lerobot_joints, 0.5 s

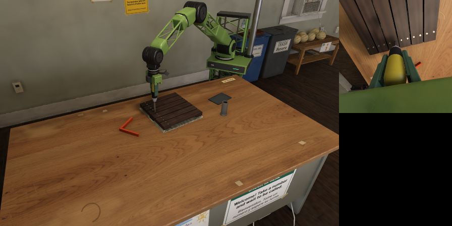R joints 9 53 62 0 65 22, 1064 -163 171, 0 0 -100, 51 86 -1, 33. Torso joints 569. Base. Camera 2145 478 876, -74 -37 -56, -44 90 -1
{"j1.pos": 9.2, "j2.pos": 53.4, "j3.pos": 61.5, "j4.pos": -0.2, "j5.pos": 65.3, "j6.pos": 21.8, "grip.pos": 32, "t1.pos": 569.4, "forward.pos": 0.0, "left.pos": 0.0, "turn_left.pos": 0.0}

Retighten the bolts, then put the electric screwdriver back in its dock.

{"j1.pos": 7.3, "j2.pos": 54.3, "j3.pos": 57.4, "j4.pos": -0.2, "j5.pos": 68.4, "j6.pos": 23.7, "grip.pos": 0, "t1.pos": 569.4, "forward.pos": 0.0, "left.pos": 0.0, "turn_left.pos": 0.0}
